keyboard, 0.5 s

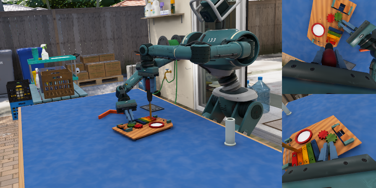R -87 478 1438, 26 56 -79, -95 -1 -31, 8. L 21 327 1463, -1 100 1, -68 -1 73, 34. Base. Camera 520, -2 23 97, 100 7 0

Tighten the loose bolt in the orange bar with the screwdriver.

L> a5 r1 w2 x34
